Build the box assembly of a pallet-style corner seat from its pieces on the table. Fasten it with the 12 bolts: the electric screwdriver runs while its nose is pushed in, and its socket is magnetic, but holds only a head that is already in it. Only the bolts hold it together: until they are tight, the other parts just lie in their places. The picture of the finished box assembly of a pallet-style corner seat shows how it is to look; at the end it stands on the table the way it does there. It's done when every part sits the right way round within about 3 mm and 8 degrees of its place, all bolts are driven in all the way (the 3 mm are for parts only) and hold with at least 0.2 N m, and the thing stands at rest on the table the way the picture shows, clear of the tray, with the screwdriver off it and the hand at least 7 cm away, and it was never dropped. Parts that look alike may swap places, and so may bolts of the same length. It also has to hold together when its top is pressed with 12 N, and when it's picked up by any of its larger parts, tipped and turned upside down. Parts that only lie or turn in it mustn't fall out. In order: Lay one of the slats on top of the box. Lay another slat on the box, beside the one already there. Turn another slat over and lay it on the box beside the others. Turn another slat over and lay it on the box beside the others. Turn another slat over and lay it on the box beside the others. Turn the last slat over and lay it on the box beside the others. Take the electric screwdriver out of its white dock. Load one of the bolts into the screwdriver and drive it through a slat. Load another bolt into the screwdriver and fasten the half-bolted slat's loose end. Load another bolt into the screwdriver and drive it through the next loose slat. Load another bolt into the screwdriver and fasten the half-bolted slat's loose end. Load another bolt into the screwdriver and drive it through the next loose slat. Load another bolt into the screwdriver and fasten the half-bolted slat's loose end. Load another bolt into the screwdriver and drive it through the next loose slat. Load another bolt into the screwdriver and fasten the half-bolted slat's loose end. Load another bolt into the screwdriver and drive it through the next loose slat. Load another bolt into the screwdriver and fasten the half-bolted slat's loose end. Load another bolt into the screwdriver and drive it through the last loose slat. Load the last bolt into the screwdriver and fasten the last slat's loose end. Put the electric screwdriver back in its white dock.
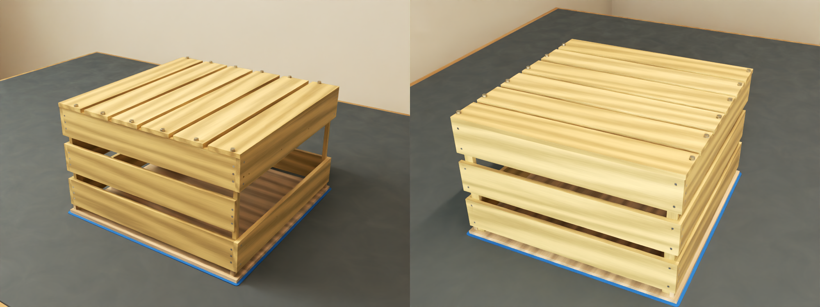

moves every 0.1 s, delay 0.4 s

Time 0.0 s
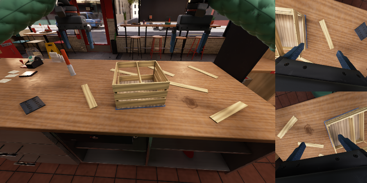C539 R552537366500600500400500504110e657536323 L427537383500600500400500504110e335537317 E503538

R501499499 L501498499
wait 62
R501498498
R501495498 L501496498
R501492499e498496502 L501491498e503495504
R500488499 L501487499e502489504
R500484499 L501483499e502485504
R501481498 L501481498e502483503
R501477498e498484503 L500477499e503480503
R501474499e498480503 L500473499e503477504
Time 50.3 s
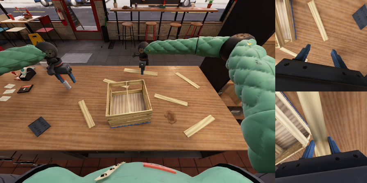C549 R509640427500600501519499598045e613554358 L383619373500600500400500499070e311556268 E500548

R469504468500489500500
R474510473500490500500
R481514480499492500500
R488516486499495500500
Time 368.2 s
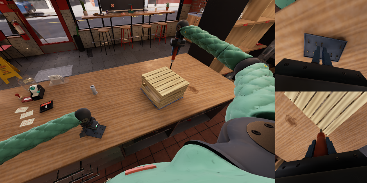C547 R582608466500600500400500503031e643573355 L420687323501600500403501523009e325615241 E479546

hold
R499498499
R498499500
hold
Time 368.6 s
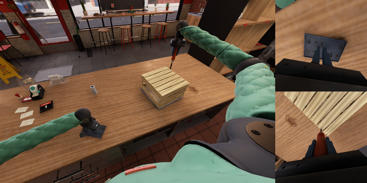C547 R582608465500600501400500503031e644573355 L420687323501600500403501523009e325615241 E479546

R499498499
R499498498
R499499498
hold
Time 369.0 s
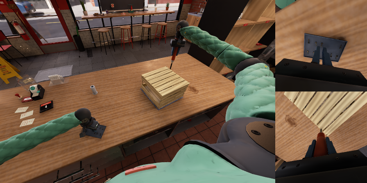C547 R582609465500600500400500503031e644574355 L420687323501600500403501523009e325615241 E479546

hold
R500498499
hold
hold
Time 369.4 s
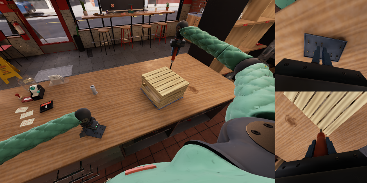C547 R581609466500600501400500503031e644574355 L420687324501600500403501523009e326615241 E479546

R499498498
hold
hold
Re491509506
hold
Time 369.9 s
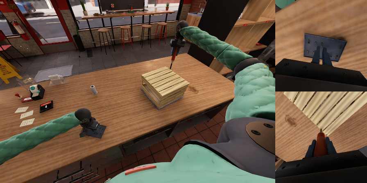C547 R582609466500600500400500503031e643574355 L420687324501600500403501523009e326615241 E479546

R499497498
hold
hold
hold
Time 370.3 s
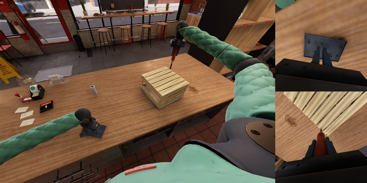C547 R582609466500600500400500503031e643575356 L420687324501600500403501523009e326615241 E479546

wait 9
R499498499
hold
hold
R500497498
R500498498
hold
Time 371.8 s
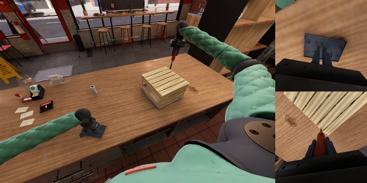C547 R581609466500600500400500503031e643575355 L420687323501600500403501523009e325615241 E479546

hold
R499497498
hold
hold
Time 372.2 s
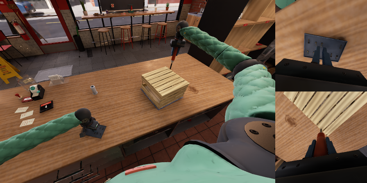C547 R582609466500600500400500503031e643575355 L420687324501600500403501523009e326615241 E479546

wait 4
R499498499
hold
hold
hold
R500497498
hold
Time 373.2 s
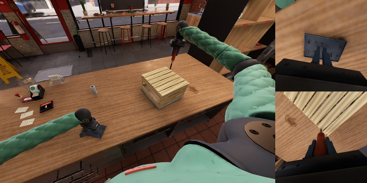C547 R581609466500600500400500503031e643575355 L420687323501600500403501523009e326615241 E479546

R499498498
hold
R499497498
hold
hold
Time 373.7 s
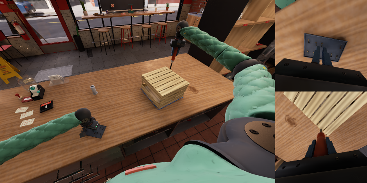C547 R582609466500600500400500503031e643575355 L420687323501600500403501523009e326615241 E479546

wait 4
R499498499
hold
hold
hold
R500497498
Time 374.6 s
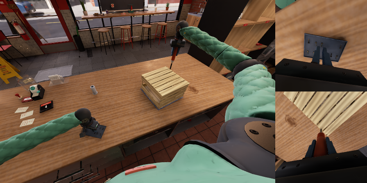C547 R582609466500600501400500503031e643575355 L420687323501600500403501523009e326615241 E479546

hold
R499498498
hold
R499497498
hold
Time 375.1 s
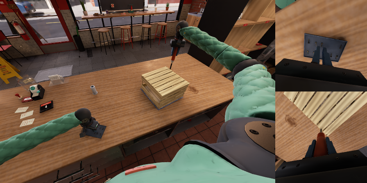C547 R582609466500600500400500503031e643575355 L420687323501600500403501523009e326615241 E479546

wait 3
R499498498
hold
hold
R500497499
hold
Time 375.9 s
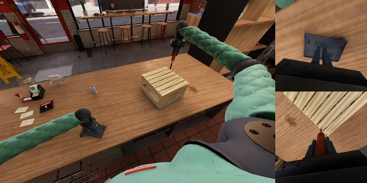C547 R581609466500600501400500503031e643575355 L420687323501600500403501523009e326615241 E479546

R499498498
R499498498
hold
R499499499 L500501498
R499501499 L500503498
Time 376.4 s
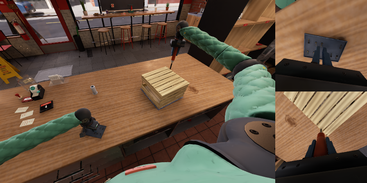C547 R582609466500600500400500503031e643575355 L420687323501600500403501523009e326615241 E479546

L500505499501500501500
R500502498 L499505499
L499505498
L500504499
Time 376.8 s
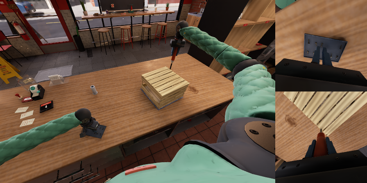C547 R581609466500600500400500503031e643575356 L420688323501600500403501523009e326615241 E479546

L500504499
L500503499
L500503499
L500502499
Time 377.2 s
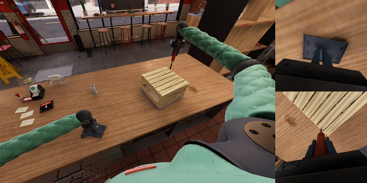C547 R582610466500600501400500503031e643576356 L420691323500600501403500523009e326616241 E479546

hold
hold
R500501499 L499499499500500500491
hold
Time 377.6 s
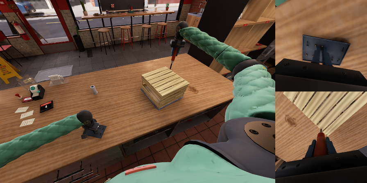C547 R582610466500600500400500503031e643576356 L421692323500600501403500523009e327617241 E479546

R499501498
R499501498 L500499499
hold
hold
